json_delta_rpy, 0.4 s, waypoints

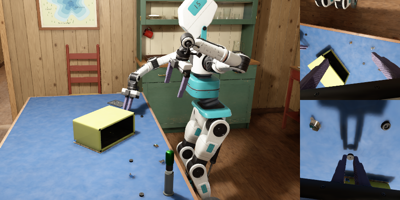R 563 -54 43, 30 30 -91, -71 70 0, 20. L 365 480 379, 16 -25 -95, -27 92 -29, 128. Base. Camera 752 1935 829, -17 -93 -33, -98 18 1

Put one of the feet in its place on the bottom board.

{"right": {"position": {"x": 0.1, "y": -0.1, "z": -0.3}, "rotation": {"roll": 0.0, "pitch": 0.0, "yaw": -0.1}, "grip": 0.11}, "left": {"position": {"x": 24.9, "y": -72.3, "z": -57.3}, "rotation": {"roll": -8.8, "pitch": -2.2, "yaw": -7.3}}}
